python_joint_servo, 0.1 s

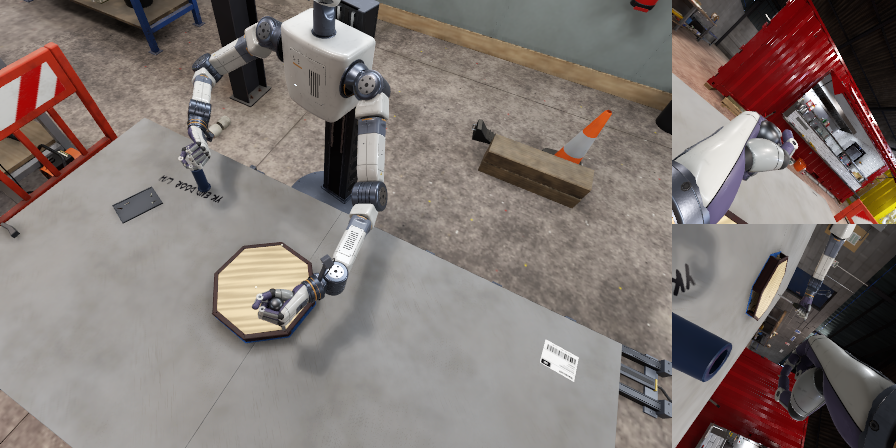R joints 37 49 -49 116 38 -21 -61, 608 -108 191, 98 11 -19, -11 99 0, 0, tips 18 39 106, 19 51 108, 7 45 63, -10 43 56, -22 42 51. L joints 45 33 -4 50 118 -35 -1, 782 420 255, 58 -81 6, -80 -59 -15, 0, tips 37 -65 102, 20 -35 72, 5 -34 71, -9 -29 67, -21 -28 67. Torso joints 631. Base. Camera 889 725 1048, -44 -32 -84, -65 76 5
right.servo_j([0.652, 0.853, -0.847, 2.023, 0.655, -0.361, -1.067])
right.gripper.move(0.000)
right.move_thumb(0.018, 0.039, 0.106)
right.move_index(0.019, 0.051, 0.108)
right.move_middle(0.007, 0.045, 0.063)
right.move_ring(-0.010, 0.043, 0.056)
right.move_little(-0.022, 0.042, 0.051)
left.servo_j([0.788, 0.582, -0.078, 0.880, 2.062, -0.604, -0.022])
left.gripper.move(0.000)
left.move_thumb(0.037, -0.065, 0.102)
left.move_index(0.020, -0.035, 0.072)
left.move_middle(0.005, -0.034, 0.071)
left.move_ring(-0.009, -0.029, 0.067)
left.move_little(-0.021, -0.028, 0.067)
torso.move(0.631)
base.move(0.000, 0.000, 0.000)

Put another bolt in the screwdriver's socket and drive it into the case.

right.servo_j([0.650, 0.854, -0.846, 2.025, 0.654, -0.361, -1.066])
right.move_thumb(0.018, 0.042, 0.103)
right.move_index(0.020, 0.046, 0.105)
right.move_ring(-0.011, 0.042, 0.056)
right.move_little(-0.021, 0.042, 0.051)
left.servo_j([0.785, 0.575, -0.066, 0.870, 2.063, -0.607, -0.048])
left.move_thumb(0.035, -0.071, 0.099)
left.move_index(0.021, -0.043, 0.055)
left.move_middle(0.005, -0.045, 0.056)
left.move_ring(-0.010, -0.042, 0.055)
left.move_little(-0.022, -0.041, 0.046)
